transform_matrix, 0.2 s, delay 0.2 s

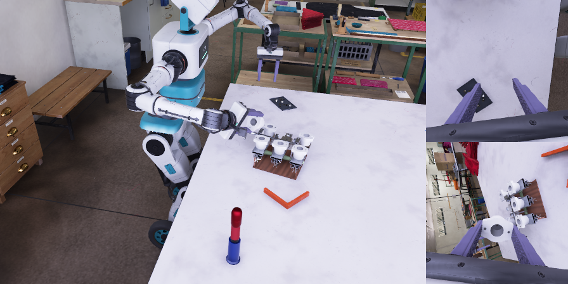R 434 -446 316, 48 78 -41, -44 -20 -88, 63. L 442 223 202, -1 0 -100, -99 -12 1, 72. Base. Camera 501 -1699 1041, -15 82 -55, 98 19 2
right matrix: 0.764 -0.435 0.476 0.434 -0.597 -0.199 0.777 -0.446 -0.243 -0.878 -0.413 0.316; gripper: 0.063
left matrix: 0.124 -0.992 -0.005 0.442 -0.992 -0.124 -0.001 0.223 0.001 0.006 -1.000 0.202; gripper: 0.072
base: 0.000 0.000 0.000

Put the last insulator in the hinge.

right matrix: 0.709 -0.539 0.455 0.467 -0.639 -0.218 0.737 -0.423 -0.298 -0.814 -0.499 0.310; gripper: 0.053
left matrix: 0.124 -0.992 -0.005 0.442 -0.992 -0.124 -0.001 0.222 0.001 0.006 -1.000 0.202
